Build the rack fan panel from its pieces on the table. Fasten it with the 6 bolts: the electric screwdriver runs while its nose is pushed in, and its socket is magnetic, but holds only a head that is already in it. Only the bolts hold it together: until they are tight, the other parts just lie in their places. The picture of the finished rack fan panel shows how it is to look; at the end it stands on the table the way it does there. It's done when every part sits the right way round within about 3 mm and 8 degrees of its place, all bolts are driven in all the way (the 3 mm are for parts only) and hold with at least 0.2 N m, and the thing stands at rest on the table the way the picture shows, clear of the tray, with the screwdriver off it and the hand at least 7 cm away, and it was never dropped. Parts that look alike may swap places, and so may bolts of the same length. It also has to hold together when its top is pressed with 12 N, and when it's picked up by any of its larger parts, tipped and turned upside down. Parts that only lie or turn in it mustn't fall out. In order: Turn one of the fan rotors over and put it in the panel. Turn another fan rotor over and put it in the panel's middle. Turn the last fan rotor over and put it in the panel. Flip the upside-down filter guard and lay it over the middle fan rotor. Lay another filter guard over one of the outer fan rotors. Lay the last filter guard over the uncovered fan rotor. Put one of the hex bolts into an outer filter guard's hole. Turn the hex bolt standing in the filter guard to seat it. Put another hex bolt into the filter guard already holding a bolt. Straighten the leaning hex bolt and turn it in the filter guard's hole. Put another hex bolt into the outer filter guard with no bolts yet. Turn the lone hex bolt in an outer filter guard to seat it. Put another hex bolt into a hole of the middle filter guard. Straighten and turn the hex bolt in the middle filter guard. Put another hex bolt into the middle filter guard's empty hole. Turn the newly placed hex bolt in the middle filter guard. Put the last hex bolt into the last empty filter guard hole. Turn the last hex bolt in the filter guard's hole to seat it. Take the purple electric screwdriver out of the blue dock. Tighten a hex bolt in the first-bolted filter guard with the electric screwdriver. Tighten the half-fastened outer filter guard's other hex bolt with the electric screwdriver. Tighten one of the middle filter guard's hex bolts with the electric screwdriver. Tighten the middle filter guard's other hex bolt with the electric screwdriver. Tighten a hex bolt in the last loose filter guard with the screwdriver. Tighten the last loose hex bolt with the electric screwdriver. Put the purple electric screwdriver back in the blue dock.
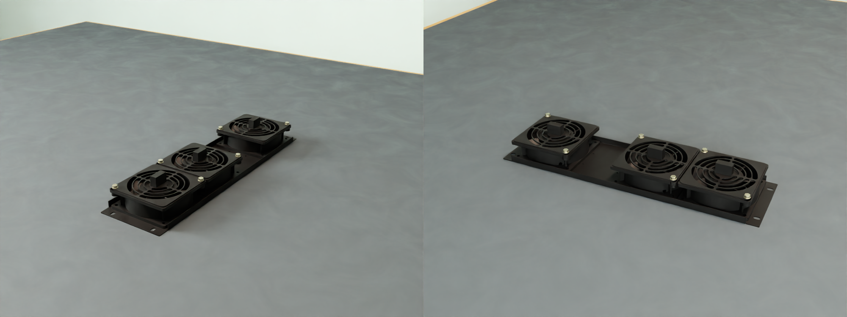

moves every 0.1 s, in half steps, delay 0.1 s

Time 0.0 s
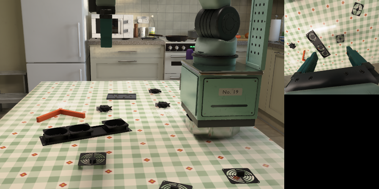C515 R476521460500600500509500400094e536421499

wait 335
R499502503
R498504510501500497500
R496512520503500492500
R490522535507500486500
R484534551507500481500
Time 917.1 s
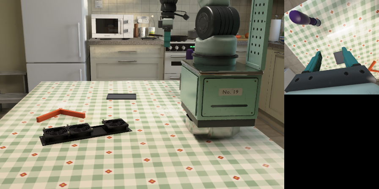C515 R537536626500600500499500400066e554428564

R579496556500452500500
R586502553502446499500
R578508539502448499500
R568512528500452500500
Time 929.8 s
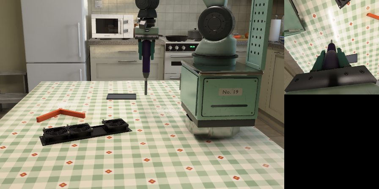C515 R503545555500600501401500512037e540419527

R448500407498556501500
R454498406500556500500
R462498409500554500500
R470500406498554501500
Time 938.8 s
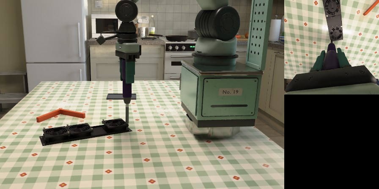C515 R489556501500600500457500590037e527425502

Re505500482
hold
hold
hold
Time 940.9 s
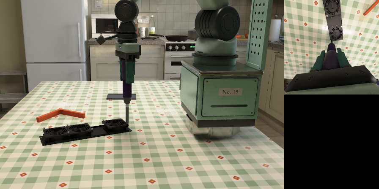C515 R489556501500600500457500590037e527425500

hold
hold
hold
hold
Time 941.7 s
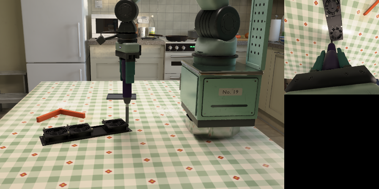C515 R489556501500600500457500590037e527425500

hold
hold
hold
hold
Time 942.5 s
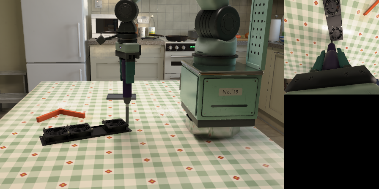C515 R489556501500600500457500590037e527425500

hold
hold
hold
hold
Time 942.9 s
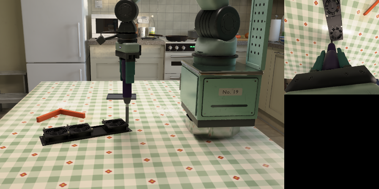C515 R489556501500600500457500590037e527425500

hold
hold
hold
hold
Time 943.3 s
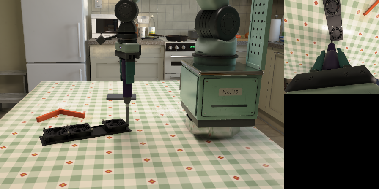C515 R489556501500600500457500590037e527425500

hold
hold
R500498500
R500502500
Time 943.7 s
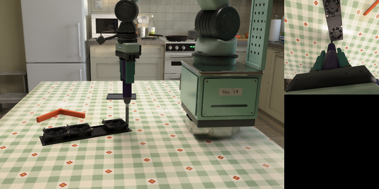C515 R489556501500600500457500590037e527425500

R500504500
R500506500
R500506500
hold
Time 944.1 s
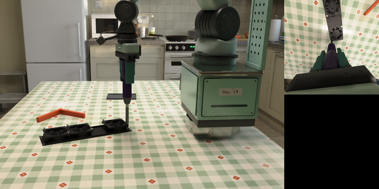C515 R489556501500600500457500590037e527425500

hold
hold
hold
R500504500
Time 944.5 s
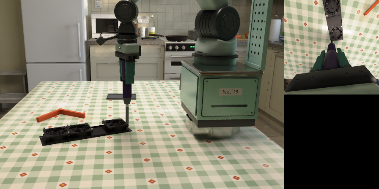C515 R489556500500600500457500590037e527425500

hold
R500506500
hold
hold
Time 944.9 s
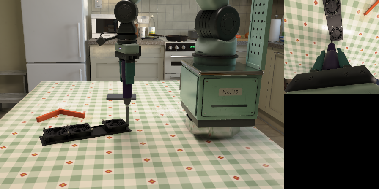C515 R489556500501600500457500590037e526425499

hold
hold
hold
hold
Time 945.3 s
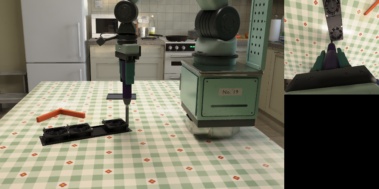C515 R489556500501600500457500590037e526425499

hold
hold
R501504502
hold
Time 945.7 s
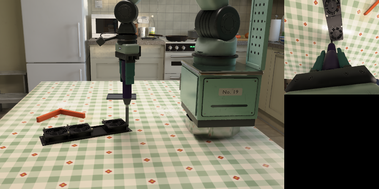C515 R489557500501600500457500590037e526425499

R500504500
hold
R500504500
hold
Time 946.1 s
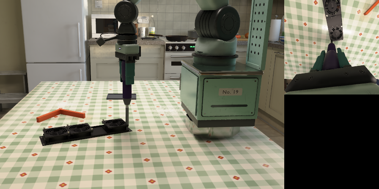C515 R489557501501600500457500590037e526425499

hold
R500504500
hold
hold
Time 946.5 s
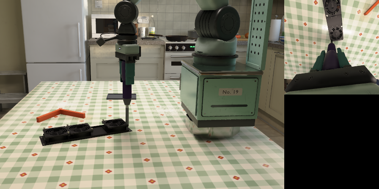C515 R489557500501600500457500590037e526425500

hold
hold
R500506500
hold
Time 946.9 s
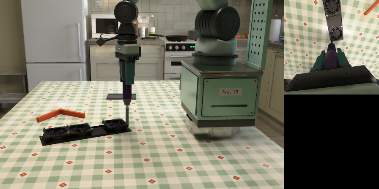C515 R489557500501600500457500590037e526426499

R501504502
hold
hold
R500504500
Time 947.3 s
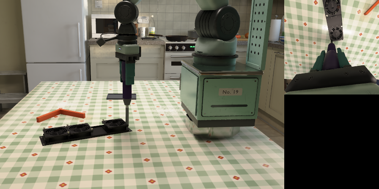C515 R489557501500600500457500590037e526426500

hold
hold
hold
Re508512441
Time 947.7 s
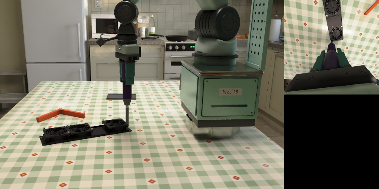C515 R489557501501600500457500590037e526426500

hold
hold
hold
hold
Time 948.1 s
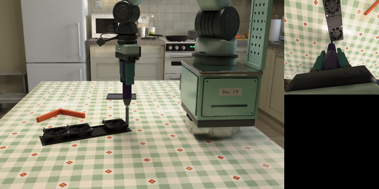C515 R489557501500600500457500590037e527427492

hold
hold
hold
hold
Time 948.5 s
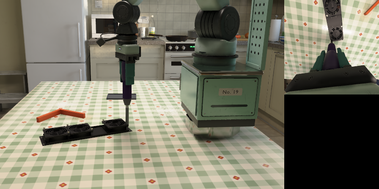C515 R489557501500600500457500590037e527427492

hold
hold
hold
hold
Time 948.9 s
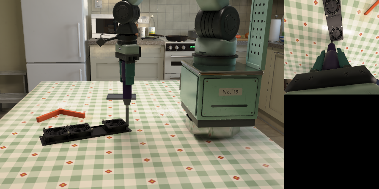C515 R489557501500600500457500590037e527427492

hold
R499504503498500501500
R496504506495500498500
R492504512491502495500
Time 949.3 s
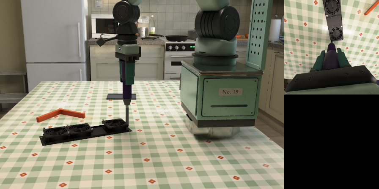C515 R489557501501600499457502590037e527427493

R490504520486500493500
R489506525481500493500
R487506528479500492500
R487508528481500491500
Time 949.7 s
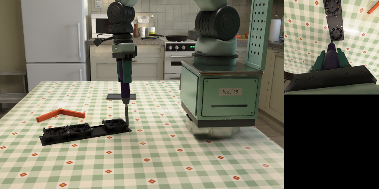C515 R486557505507599487457515589037e522428500

R487510528480500490500
R488512527481500491500
R488512527481500491500
R489514525482500491500
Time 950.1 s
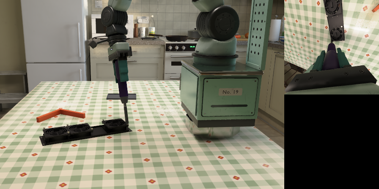C515 R484558511514595471459532585037e513431510

R489516525482500491500
R491514519486500493500
R495510513491500495500
R497506508497500497500
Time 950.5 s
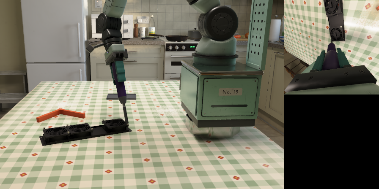C515 R481560516520588458462547580037e504438518

hold
R500498500
R502494499
R502492499
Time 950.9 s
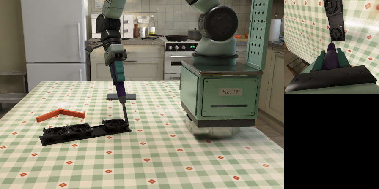C515 R481560517521588458462547580037e504439519

hold
R500494500
hold
R498496501498500501500
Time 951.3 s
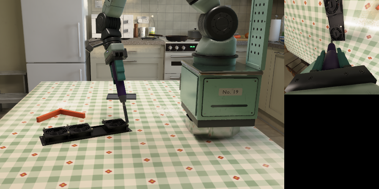C515 R481559517521588458462547580037e505438518

hold
R500498500
hold
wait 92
R500496500500498500500
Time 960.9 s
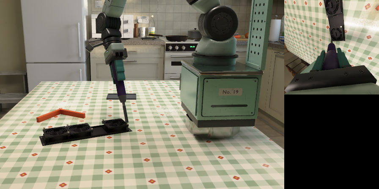C515 R481559517520588458462547580037e505438519

R500490500499494503500
R495482498499484507500
R491474495498472514500
R488466492500454524500
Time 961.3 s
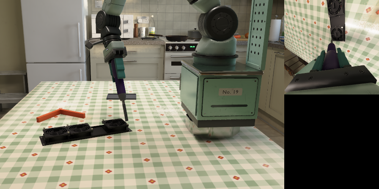C515 R480556516520589460450545574037e507436518

R485458492500438533500
R482456491499426536500
R482462491500424533500
R482470489502422532500
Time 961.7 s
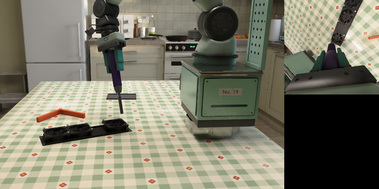C515 R477548514516594469412527539037e516429517

R480474490504418531500
R480478490505418529500
R478484490505416526500
R481492491506418523500
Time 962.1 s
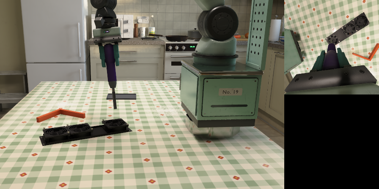C515 R473544512510598481402506480037e521426516

R481498491507418521500
R480502490508416518500
R480506490512416516500
R482510491511422515500
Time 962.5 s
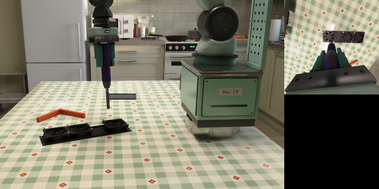C515 R468545510504600493432498426037e521426514

R485512492509436509500
R489510494507452506500
R493506494504468505500
R497502497503484503500
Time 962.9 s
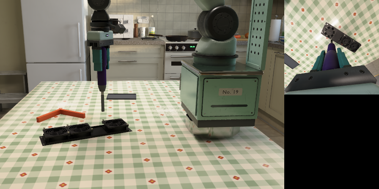C515 R466547509501600499462499407037e519427513

hold
hold
hold
hold
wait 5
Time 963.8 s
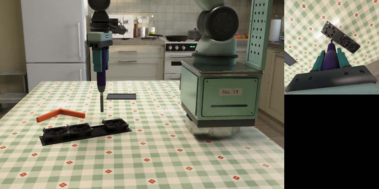C515 R466548509500600500466500406037e519427513

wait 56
R502502499
R503508501
R503518501
R504524500
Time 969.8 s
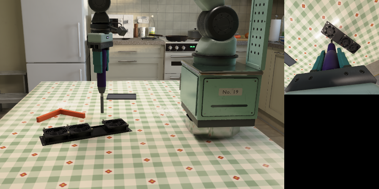C515 R466550509500600500466500406037e518428512

R504522500
R504516500
R502512499
R500508500
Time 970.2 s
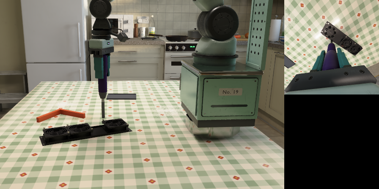C515 R467554509500600500466500406037e515430512

R500504500
R500502500
hold
R500502500
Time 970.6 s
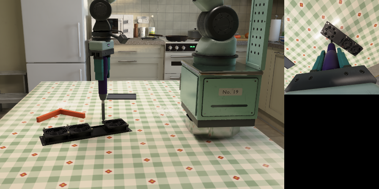C515 R467555509500600500466500406037e515430512

hold
hold
hold
hold
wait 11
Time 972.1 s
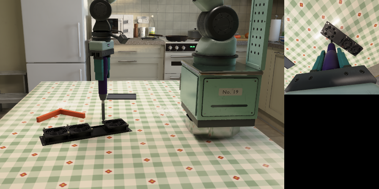C515 R467555509500600500466500406037e515430512

hold
hold
hold
hold
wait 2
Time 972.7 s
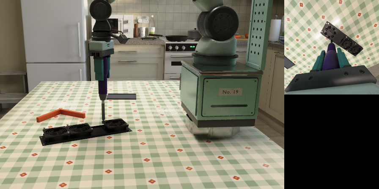C515 R467555509500600500466500406037e515430512

hold
hold
hold
hold
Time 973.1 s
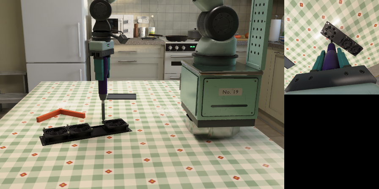C515 R467555509500600500466500406037e515430512

hold
hold
hold
hold
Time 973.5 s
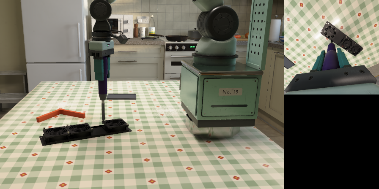C515 R467555509500600500466500406037e515430512

hold
hold
hold
hold
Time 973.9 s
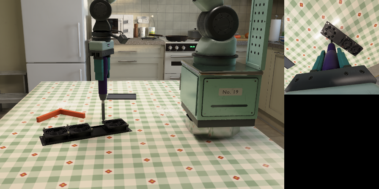C515 R467555509500600500466500406037e515430512

hold
hold
hold
hold
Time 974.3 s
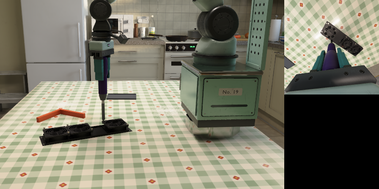C515 R467555509500600500466500406037e515430512

hold
hold
hold
hold
